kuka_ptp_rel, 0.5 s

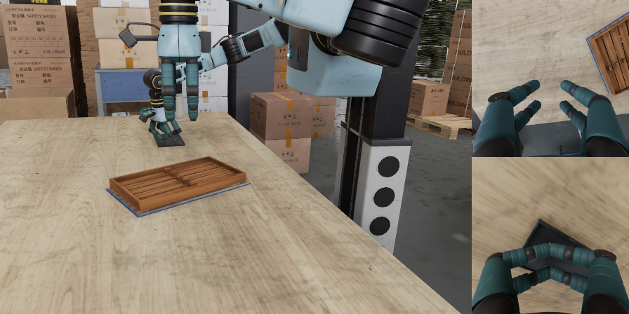R joints 58 56 -77 80 -109 82 -110, 474 -381 12, -12 -12 -99, 70 -71 0, 0, tips 19 -5 108, 19 5 109, -19 5 109, -19 -5 109. L joints 85 80 -68 118 -83 105 -51, 393 337 276, 0 0 -100, 0 -100 0, 29, tips 19 22 130, 19 -23 131, -19 -23 131, -19 23 131. Torso joints 684. Base. Camera 371 980 411, -10 -94 -32, -99 10 2

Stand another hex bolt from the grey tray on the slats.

R: PTP_REL {A1 0.33, A2 0.77, A3 0.27, A4 1.07, A5 0.25, A6 0.69, A7 0.16}
R: SET_thumb({thumb_x 0.0, thumb_y 1.0, thumb_z -1.0})
R: SET_index({index_x 0.0, index_y -1.0, index_z -2.0})
R: SET_middle({middle_x 0.0, middle_y -2.1, middle_z -1.2})
R: SET_ring({ring_x 0.0, ring_y 2.2, ring_z -2.1})
